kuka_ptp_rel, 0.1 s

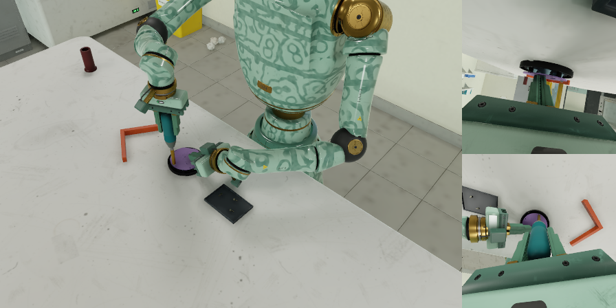R joints 75 9 -62 82 114 -139 86, 521 -28 920, 0 1 -100, 48 -88 -1, 33. L joints 37 24 -46 87 106 -68 132, 467 1 793, 0 -86 -50, 100 0 0, 1. Torso joints 288. Camera 989 649 1630, -51 -49 -71, -69 72 0

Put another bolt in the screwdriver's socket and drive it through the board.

R: PTP_REL {A1 1.89, A2 0.32, A3 -0.67, A4 0.16, A5 2.37, A6 -0.39, A7 1.03}
R: GRIP(22.9)
L: PTP_REL {A1 0.07, A2 0.14, A3 -0.07, A4 0.42, A5 -0.10, A6 0.02, A7 0.43}
L: GRIP(5.3)
